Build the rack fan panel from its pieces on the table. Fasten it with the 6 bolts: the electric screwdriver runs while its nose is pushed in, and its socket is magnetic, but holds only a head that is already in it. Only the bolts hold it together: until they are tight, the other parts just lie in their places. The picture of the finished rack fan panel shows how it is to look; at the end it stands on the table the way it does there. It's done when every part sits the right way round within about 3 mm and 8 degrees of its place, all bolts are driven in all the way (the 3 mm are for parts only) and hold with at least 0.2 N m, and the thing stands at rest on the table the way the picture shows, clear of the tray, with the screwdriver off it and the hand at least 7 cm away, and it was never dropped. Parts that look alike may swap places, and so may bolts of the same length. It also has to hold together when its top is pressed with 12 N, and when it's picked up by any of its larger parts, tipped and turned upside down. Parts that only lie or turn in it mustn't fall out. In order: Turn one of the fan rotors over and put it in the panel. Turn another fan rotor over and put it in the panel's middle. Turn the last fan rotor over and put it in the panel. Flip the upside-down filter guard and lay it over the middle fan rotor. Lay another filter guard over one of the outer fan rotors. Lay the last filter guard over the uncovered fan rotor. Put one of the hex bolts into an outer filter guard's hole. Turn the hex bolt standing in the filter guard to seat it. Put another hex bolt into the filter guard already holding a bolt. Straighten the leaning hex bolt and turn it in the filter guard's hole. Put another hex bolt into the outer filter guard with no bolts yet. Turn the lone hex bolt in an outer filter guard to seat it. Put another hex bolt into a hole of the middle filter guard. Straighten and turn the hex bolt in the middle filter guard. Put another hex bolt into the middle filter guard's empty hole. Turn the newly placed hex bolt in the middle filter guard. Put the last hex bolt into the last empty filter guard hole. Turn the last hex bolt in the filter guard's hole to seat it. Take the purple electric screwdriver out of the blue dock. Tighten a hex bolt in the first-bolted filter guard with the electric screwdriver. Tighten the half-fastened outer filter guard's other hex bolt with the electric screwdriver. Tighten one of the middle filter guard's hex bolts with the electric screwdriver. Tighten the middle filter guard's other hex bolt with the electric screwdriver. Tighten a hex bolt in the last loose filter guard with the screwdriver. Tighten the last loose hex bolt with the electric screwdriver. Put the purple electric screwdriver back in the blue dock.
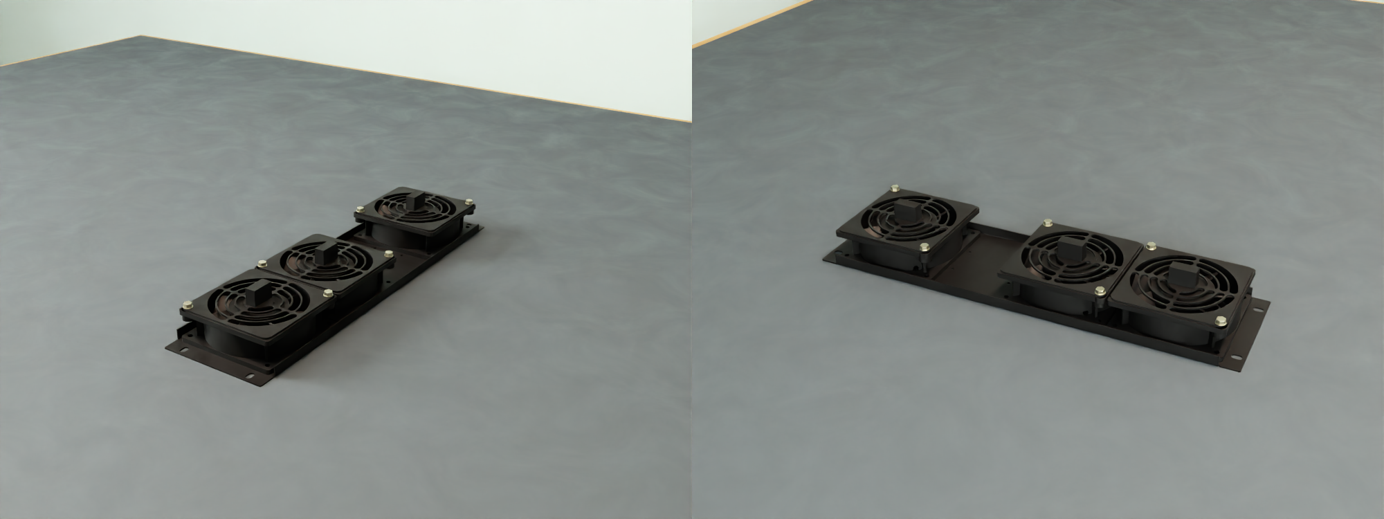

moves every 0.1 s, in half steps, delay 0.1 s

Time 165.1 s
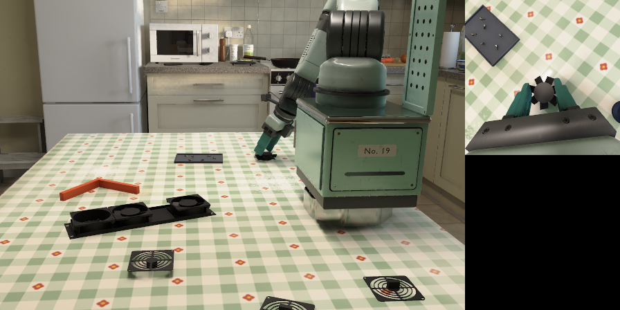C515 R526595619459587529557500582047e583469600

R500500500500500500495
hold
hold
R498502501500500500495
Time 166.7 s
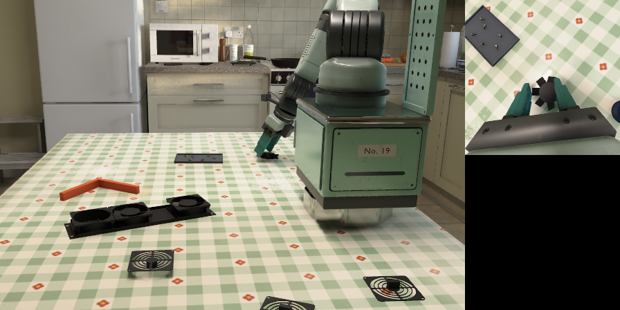C515 R526595620459587529557499582046e583469600

R500496500
R500490500
R500480500500500500505
R500470500
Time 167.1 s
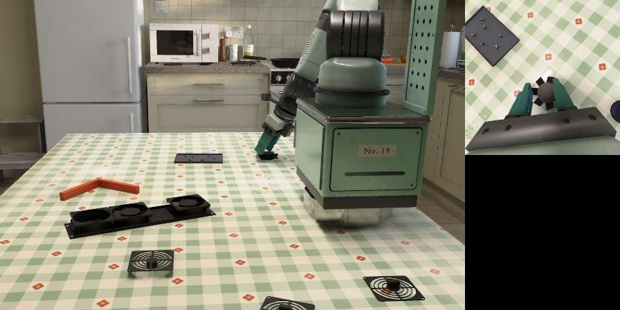C515 R526594619459587529557499582041e583468600

R500466500
R500466500
R500472500
R500484500
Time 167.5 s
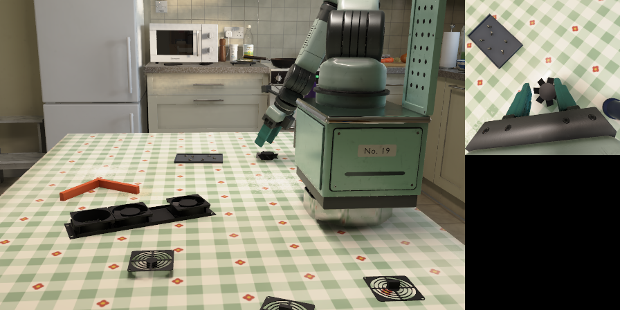C515 R526586619459587529557499582046e583461596

R500492500
R500498500
hold
hold
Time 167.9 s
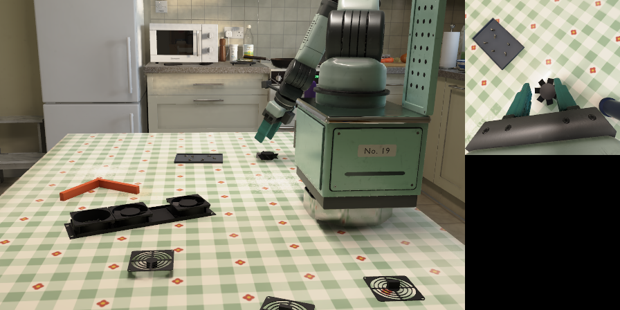C515 R526585620459587529557499582046e583460595

Re527512501
hold
hold
hold
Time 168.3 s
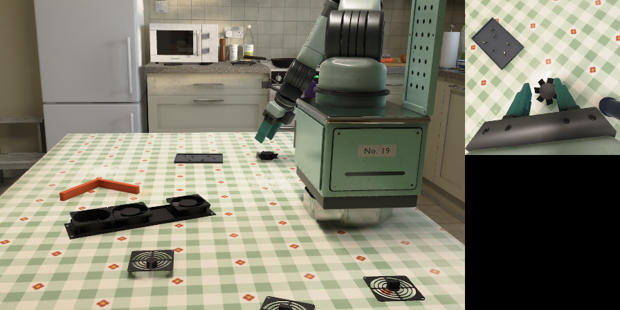C515 R526585620459587529557499582046e587461595

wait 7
R500502500
R500504500500500500535
R500506500
R500508500
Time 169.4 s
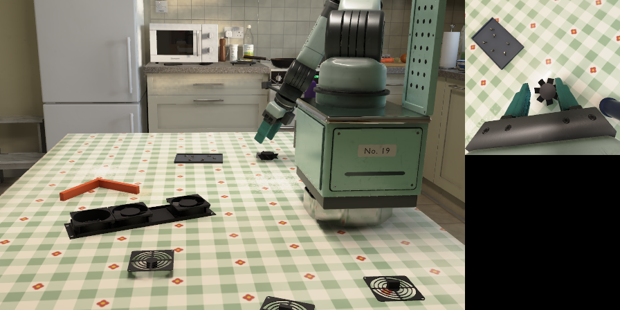C515 R526585620459587529557499582065e587462596

R500508500
R500508500
hold
hold
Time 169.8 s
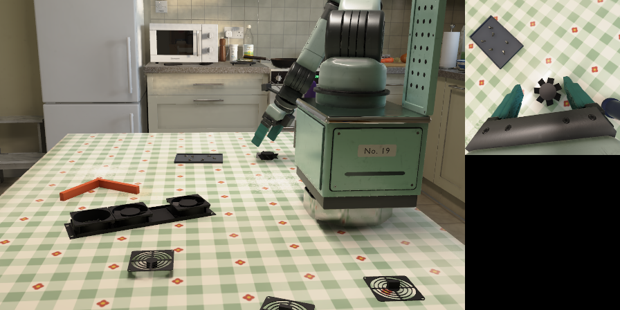C515 R526587619459587529557499582081e587463596

hold
hold
Re511506499
hold
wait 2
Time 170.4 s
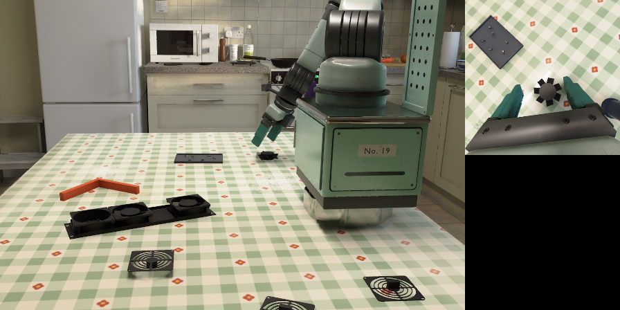C515 R526587619459587529557499582081e588464596

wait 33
R500500500498500501495
R500504500498498501500
R501508502500494500500
R503512503500488500495
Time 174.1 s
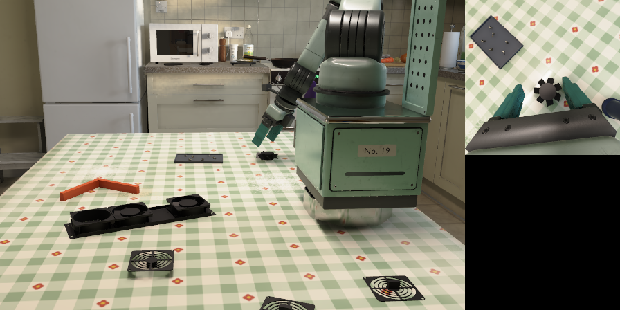C515 R526587620459587528556500583076e589465597

R503516503500484500500
R503520503500484500495
R503522501500484500500
R503522501500488500495
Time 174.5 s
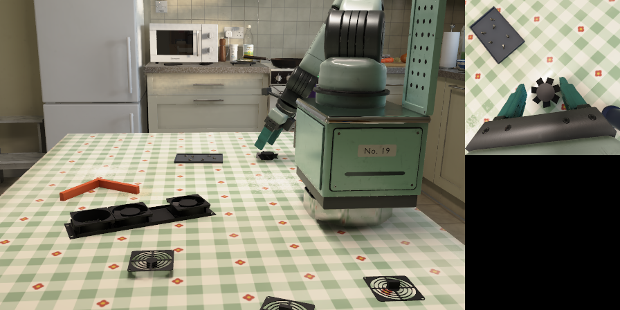C515 R527591620456587523547500588066e591469598

R503518501500494500500
R500512500500498500495
R500508500
R500504500500500500495
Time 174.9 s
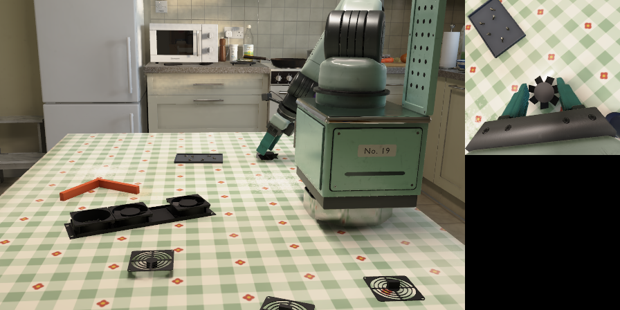C515 R527595620455587522543500590057e592472599

hold
R500500500500500500495
R500500500
R500500500500500500495
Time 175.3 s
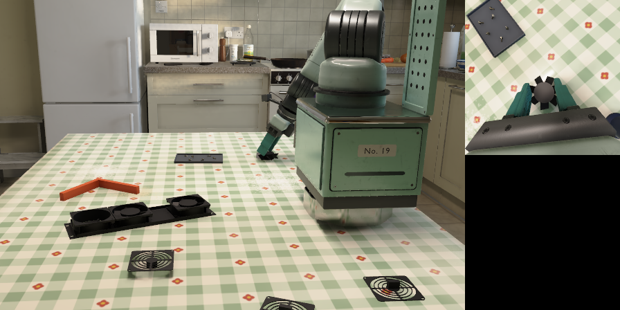C515 R527595620455587522543500590047e592473599

hold
R500500500500500500495
hold
hold
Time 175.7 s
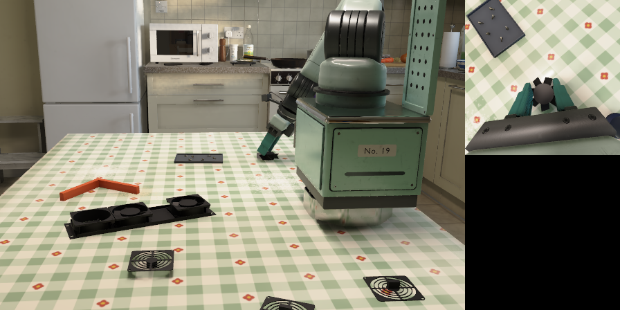C515 R527594620455587522543499590039e592472599

R500502500500500500495
hold
R500500500500500500495
hold
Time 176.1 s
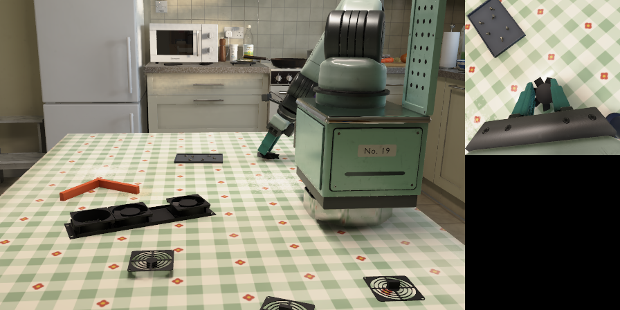C515 R527595620455587522543500590033e592472599

R501502502500500500495
hold
R501502502500500500495
hold
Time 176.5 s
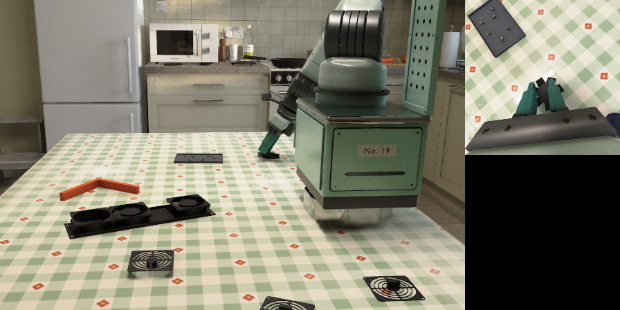C515 R527594620455587522543499590025e592472599

R501504502500500500525
hold
hold
hold
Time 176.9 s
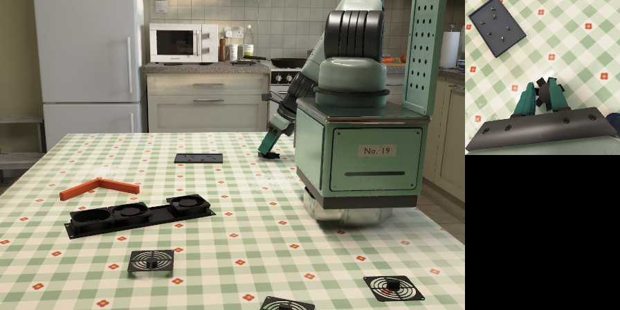C515 R527595620455587522543500590044e592472599

R500500500500500500495
R500496500
R500490500
R500478500500500500505
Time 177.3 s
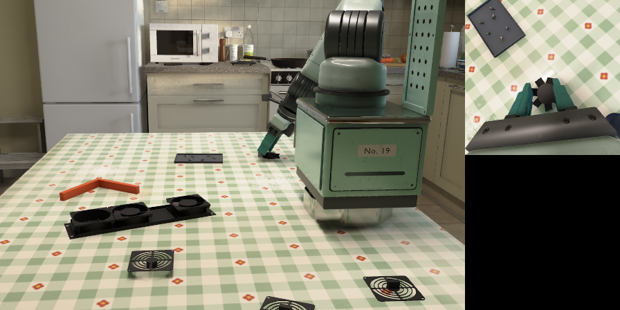C515 R527594620455587522543500590042e592472599

R500470500
R500466500
R500466500
R500474500
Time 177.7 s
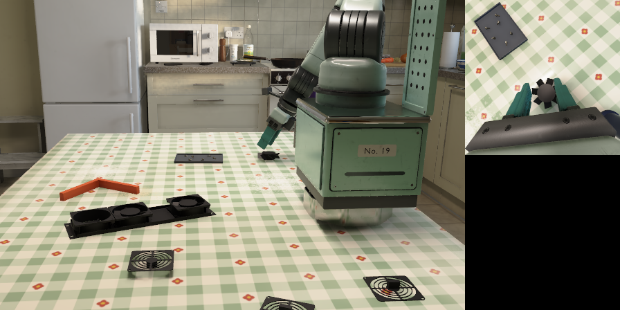C515 R527589620455587522543499590047e592467597

R500484500
R498492501
R498496501
hold
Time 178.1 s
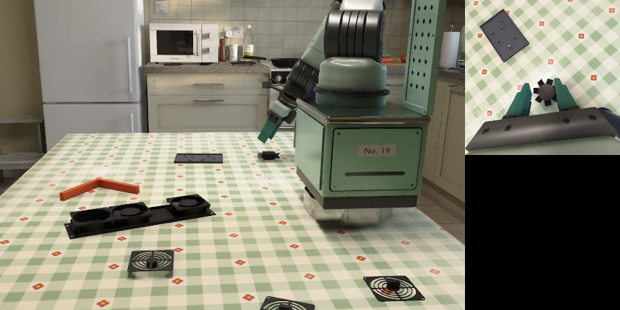C515 R527585620455587522543500590047e591463595

hold
Re513508500
hold
hold
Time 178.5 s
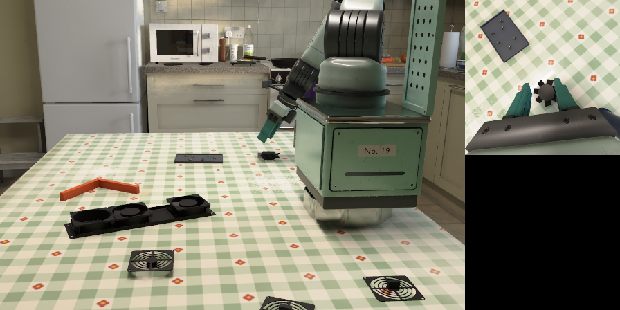C515 R527585620455587522543500590047e593464595

hold
hold
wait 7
R500504500
R500506500500500500535
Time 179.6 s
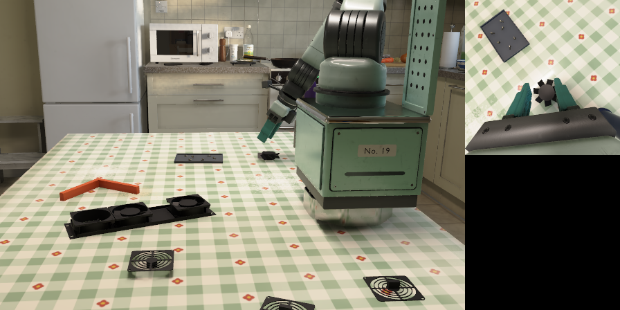C515 R527585620455587522543500590047e593464595

R502508499
R502508499
R500508500
R500506500
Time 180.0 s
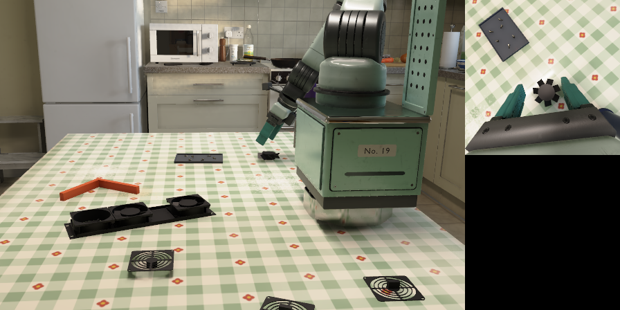C515 R527587620455587522543500590082e594466595

hold
hold
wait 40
R500502500500500500495
R500504500500498500500
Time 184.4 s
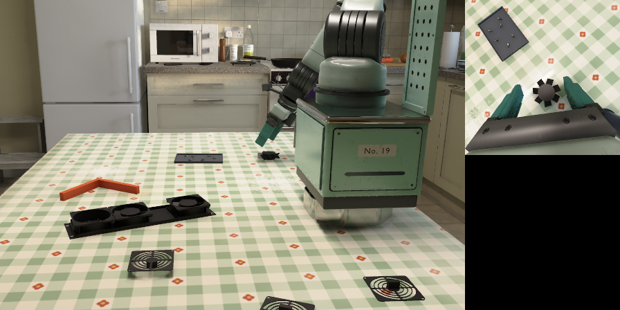C515 R527587620455587522543500590082e594466596

R500508500500496500500
R502514499500492500495
R504518500500488500500
R504522500500488500495
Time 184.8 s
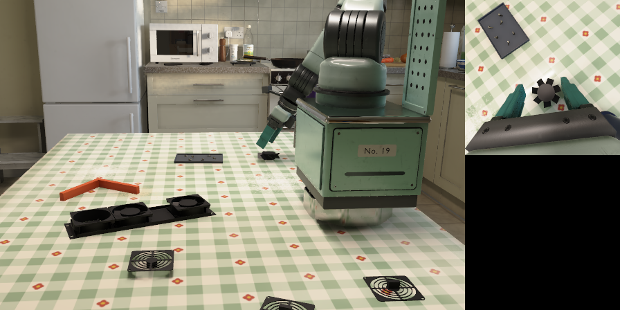C515 R527590620454587519537499593072e594469597

R503522501500488500500
R500520500500492500495
R502518499500496500500
R502512499500498500495
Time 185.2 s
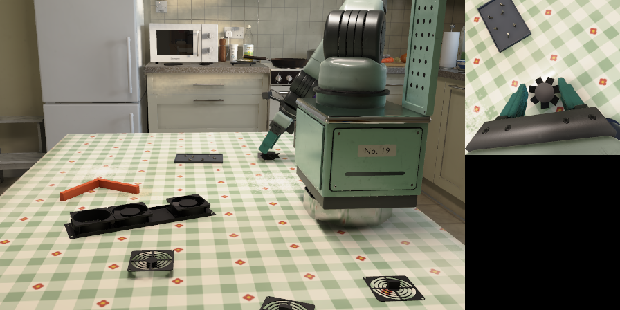C515 R528594620453587516532500595062e595472598

R500508500
R500504500500500500495
hold
R500500500500500500495
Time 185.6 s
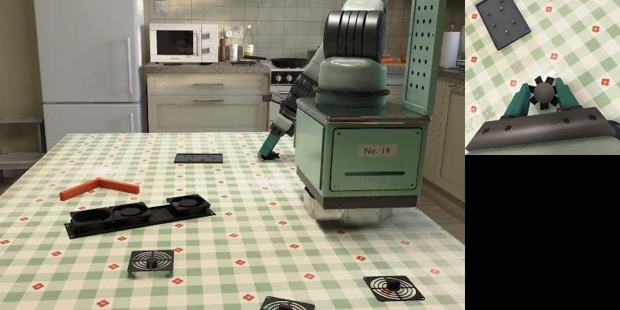C515 R528595620453587516531500595052e596474598

hold
R500500500500500500495
hold
R500500500500500500495
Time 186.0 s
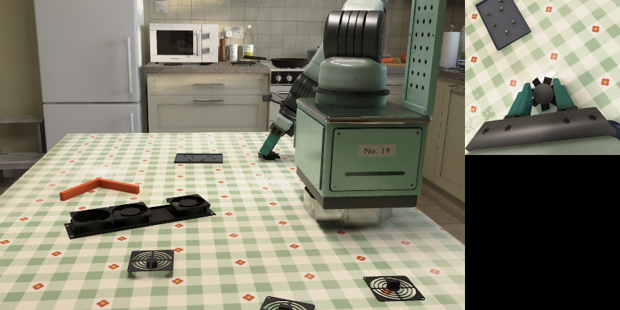C515 R528595620453587516531500595043e596474599

hold
hold
hold
R500502500500500500495
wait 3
Re513510499
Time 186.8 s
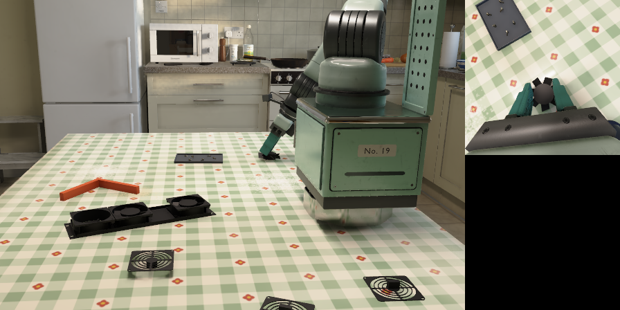C515 R528595620453587516531500595041e596474598

hold
hold
hold
hold
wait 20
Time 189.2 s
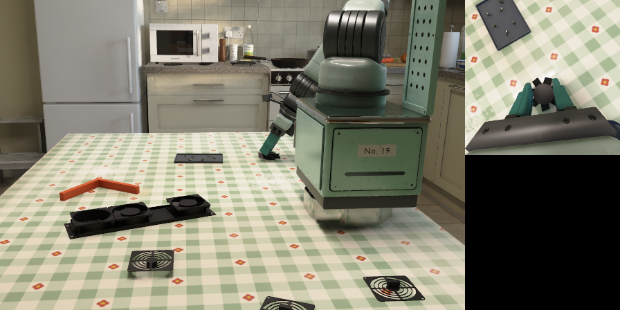C515 R528595620453587516531499595041e597475598

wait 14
R500498500
R500492500
R496484495500500500495
R484468494
R500500500500500500495
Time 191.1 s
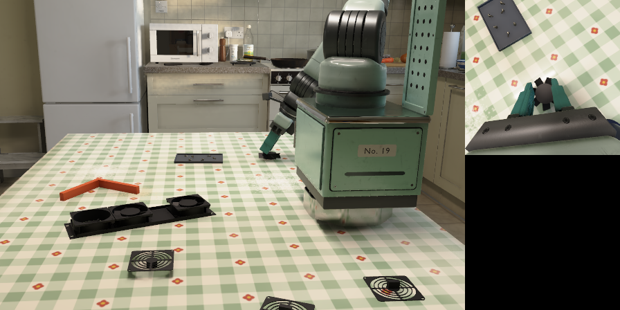C515 R527592620453587516531499595034e596471597

R507516501500500500495
hold
R500498500500500500495
R501500502
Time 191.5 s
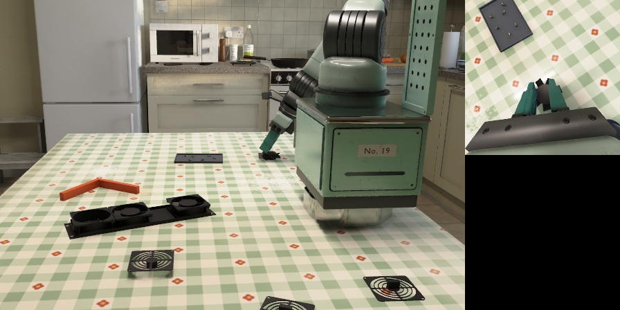C515 R527593620453586516531499595027e597473598

R501500502500500500495
R500500500
R500500500500500500495
hold
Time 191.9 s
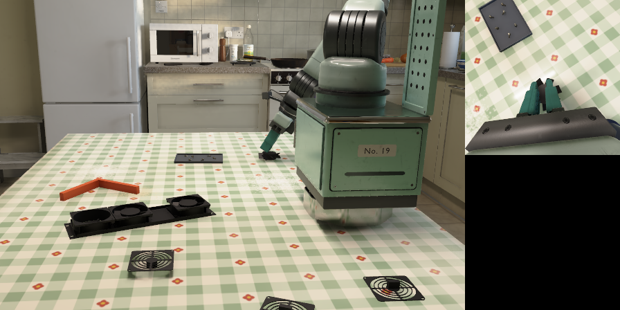C515 R528593620453587516531499595017e597473598

R500500500500500500497
hold
R500500500500500500497
hold
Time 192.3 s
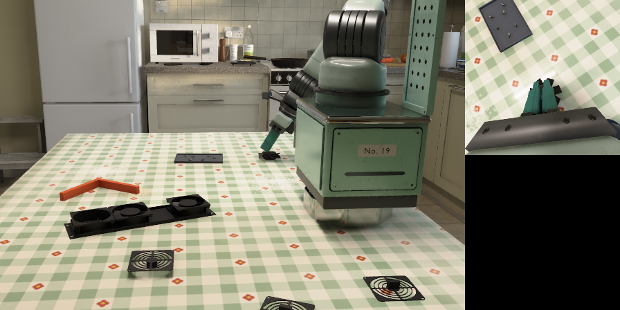C515 R527593620453587516531499595001e597473598

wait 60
R500500500500500500540
R500498500500500500540
R500498500500500500540
R500500500500500500540
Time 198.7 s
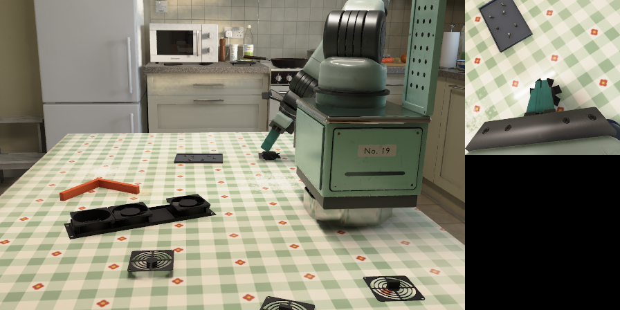C515 R528593620453587516531499595008e597473598

R500500500500500500540
R500500500500500500540
R500500500500500500539
hold
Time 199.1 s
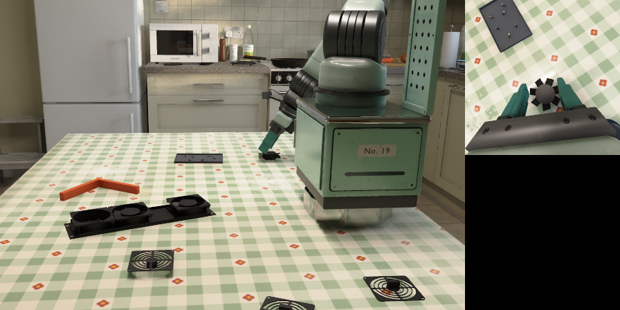C515 R528593620453587516531499595065e597473598

hold
hold
R500498500
R500496500
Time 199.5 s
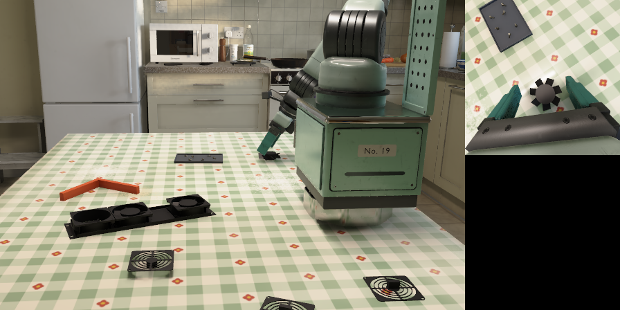C515 R528593620453587516531499595090e597473598

R500494500
R500494500
R500494500
R500494500
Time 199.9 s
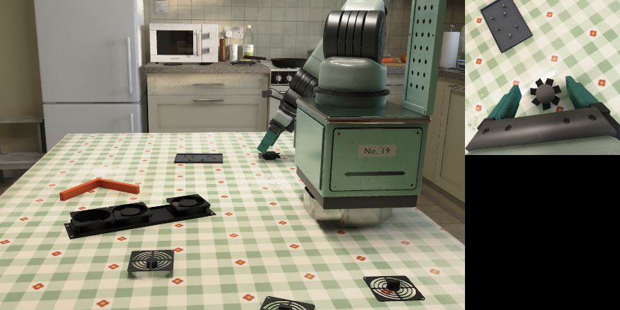C515 R528592620453587516531499595090e597472597

R500492500
R500492500
R500494500
R500494500
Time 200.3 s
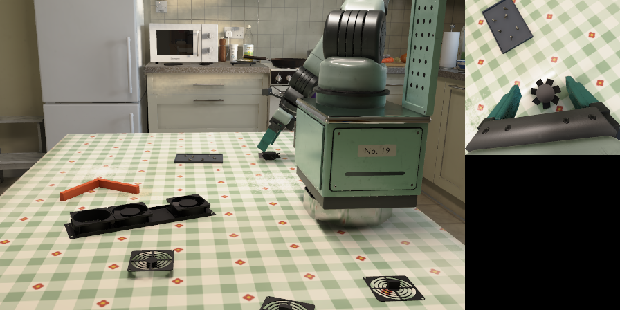C515 R528590620453587516531499595090e597470597

hold
R500496500
hold
hold
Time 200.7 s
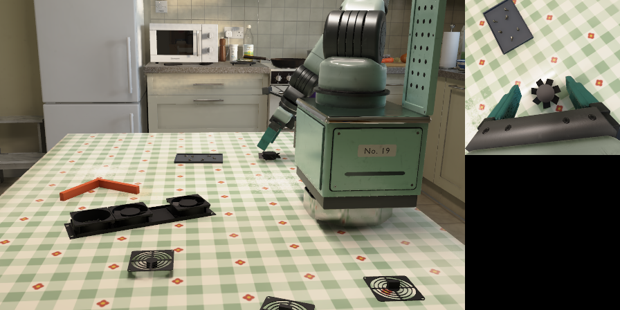C515 R528589620453587516531499595090e596469596

hold
hold
hold
Re508506498
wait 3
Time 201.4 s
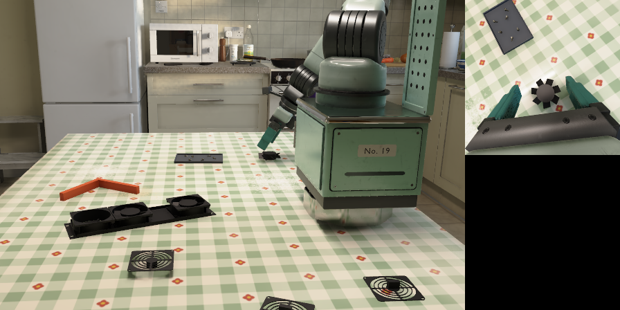C515 R528589620453587516531499595090e598470596

hold
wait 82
R500500500499496498500
R502500499500488496495
R501500497502474490500
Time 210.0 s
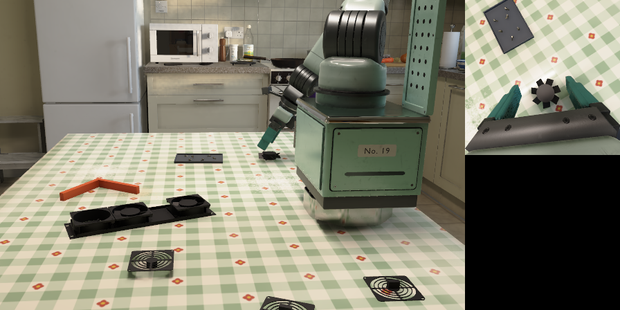C515 R528589620453587514528499596086e595469596

R503500497504460485496
R503498497503446483500
R505498496502436481500
R505498496502428481500
